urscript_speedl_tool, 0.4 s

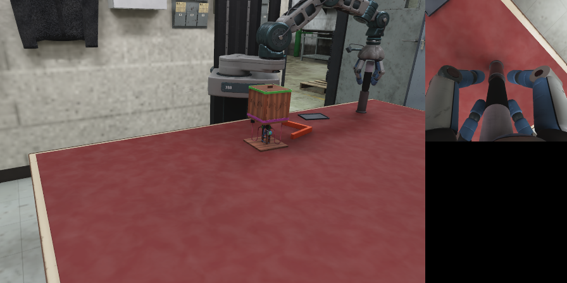R 714 256 1507, 1 100 0, 89 -1 45, 60, tips 0 -39 157, 39 0 158, 0 40 157, -39 0 157. Base. Camera 1169, 1 36 93, 100 -2 0

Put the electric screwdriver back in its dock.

speedl(in_tool([0.000, 0.002, -0.169, 0.00, 0.00, 0.00]), a=5)
rq_move(160)
set_thumb([0.000, 0.000, 0.000])
set_index([0.000, 0.000, 0.000])
set_middle([0.000, 0.000, 0.000])
set_ring([0.000, 0.000, 0.000])
set_base([0.000, 0.000, 0.000])
